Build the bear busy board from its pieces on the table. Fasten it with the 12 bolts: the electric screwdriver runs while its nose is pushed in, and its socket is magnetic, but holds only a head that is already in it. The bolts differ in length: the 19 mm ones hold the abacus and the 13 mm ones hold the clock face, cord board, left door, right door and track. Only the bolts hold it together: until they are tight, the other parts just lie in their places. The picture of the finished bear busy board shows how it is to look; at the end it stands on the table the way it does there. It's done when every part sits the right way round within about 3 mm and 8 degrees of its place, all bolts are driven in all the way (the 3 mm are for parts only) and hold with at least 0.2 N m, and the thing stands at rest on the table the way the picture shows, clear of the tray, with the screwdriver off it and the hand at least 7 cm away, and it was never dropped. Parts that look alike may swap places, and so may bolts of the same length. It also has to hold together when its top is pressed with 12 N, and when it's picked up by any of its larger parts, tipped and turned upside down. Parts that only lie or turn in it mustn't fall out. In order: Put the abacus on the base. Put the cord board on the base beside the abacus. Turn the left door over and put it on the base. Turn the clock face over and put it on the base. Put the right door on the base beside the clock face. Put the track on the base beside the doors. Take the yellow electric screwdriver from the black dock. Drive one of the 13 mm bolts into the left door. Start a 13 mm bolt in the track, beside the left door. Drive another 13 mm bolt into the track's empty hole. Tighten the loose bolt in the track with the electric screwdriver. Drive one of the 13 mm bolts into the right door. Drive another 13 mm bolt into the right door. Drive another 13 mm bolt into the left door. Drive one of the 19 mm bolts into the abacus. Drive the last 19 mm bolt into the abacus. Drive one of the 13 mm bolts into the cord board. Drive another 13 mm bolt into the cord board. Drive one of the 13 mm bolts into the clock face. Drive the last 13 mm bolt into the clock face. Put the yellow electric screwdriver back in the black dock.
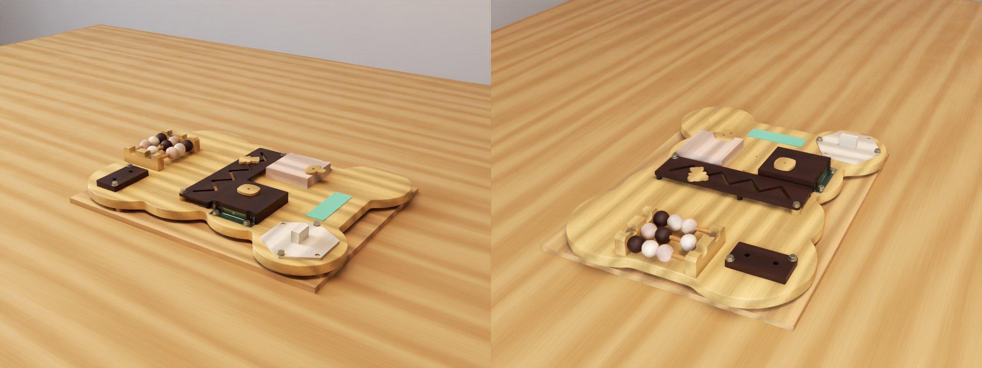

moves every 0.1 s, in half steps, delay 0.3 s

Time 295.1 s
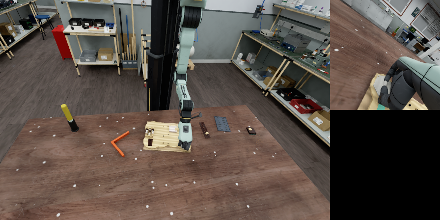C542 R547705386499600497497497400005t523538629i524571631m508553581r486550571e540652503

R500500496
R501500497
R503500501
Rt500502499
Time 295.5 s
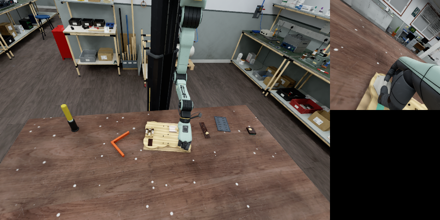C542 R546705386499600497497497400005t523538629i524571631m508553581r486550572e540652503

hold
hold
Rt500503499
hold
